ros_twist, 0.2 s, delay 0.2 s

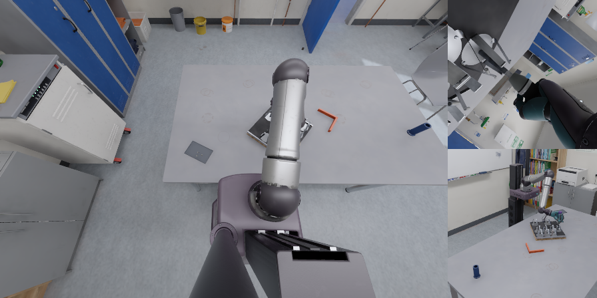R 666 -168 163, 93 -34 -12, 32 94 -14, 0, tips 35 64 103, 20 38 68, 5 36 68, -9 32 63, -22 31 61. Base. Camera 2 154 838, 41 1 -91, 1 -100 0

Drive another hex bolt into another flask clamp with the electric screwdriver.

twist: {linear: {x: 0.000, y: 0.000, z: 0.000}, angular: {x: 0.00, y: 0.00, z: 0.00}}
gripper: {position: 0.000}
thumb: {thumb_x: 0.000, thumb_y: 0.000, thumb_z: 0.000}
index: {index_x: 0.000, index_y: 0.000, index_z: 0.000}
middle: {middle_x: 0.000, middle_y: 0.000, middle_z: 0.000}
ring: {ring_x: 0.000, ring_y: 0.000, ring_z: 0.000}
little: {little_x: 0.004, little_y: 0.005, little_z: 0.000}
cmd_vel: {linear: {x: 0.000, y: 0.000}, angular: {z: 0.00}}
